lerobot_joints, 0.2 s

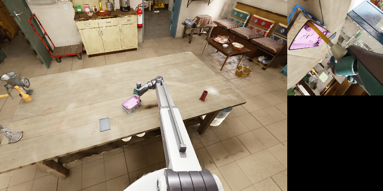R joints 15 75 261 72 -100 153, 777 33 164, 59 80 -11, -79 55 -27, 0, tips 37 65 102, 19 31 75, 5 29 74, -8 25 71, -20 27 71. Torso joints 685. Base. Camera 31 149 905, 65 -19 -73, -27 -96 0
{"j1.pos": 15.0, "j2.pos": 74.8, "j3.pos": 261.3, "j4.pos": 72.2, "j5.pos": -99.9, "j6.pos": 152.7, "grip.pos": 0, "thumb_x.pos": 36.7, "thumb_y.pos": 65.2, "thumb_z.pos": 102.1, "index_x.pos": 19.3, "index_y.pos": 31.0, "index_z.pos": 75.2, "middle_x.pos": 5.5, "middle_y.pos": 28.8, "middle_z.pos": 73.9, "ring_x.pos": -8.1, "ring_y.pos": 25.2, "ring_z.pos": 71.1, "little_x.pos": -20.5, "little_y.pos": 27.0, "little_z.pos": 70.8, "t1.pos": 685.0, "forward.pos": 0.0, "left.pos": 0.0, "turn_left.pos": 0.0}

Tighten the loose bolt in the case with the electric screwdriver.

{"j1.pos": 14.9, "j2.pos": 75.6, "j3.pos": 258.7, "j4.pos": 72.0, "j5.pos": -100.1, "j6.pos": 153.7, "grip.pos": 0, "thumb_x.pos": 33.9, "thumb_y.pos": 74.0, "thumb_z.pos": 96.3, "index_x.pos": 19.1, "index_y.pos": 31.0, "index_z.pos": 55.1, "middle_x.pos": 5.5, "middle_y.pos": 28.9, "middle_z.pos": 68.0, "ring_x.pos": -7.5, "ring_y.pos": 27.1, "ring_z.pos": 53.1, "little_x.pos": -16.7, "little_y.pos": 27.9, "little_z.pos": 45.8, "t1.pos": 685.2, "forward.pos": 0.0, "left.pos": 0.0, "turn_left.pos": 0.0}
